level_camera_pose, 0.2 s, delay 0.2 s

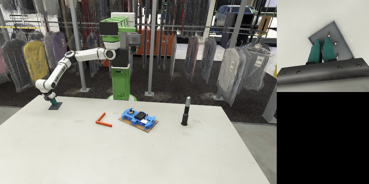R -718 791 1276, 10 95 29, 95 0 -32, 12. Base. Camera 810, 1 46 89, 100 -2 0
R321698569510595529595500468012 B500500500

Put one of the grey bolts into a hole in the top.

R321698569510595529595500468000
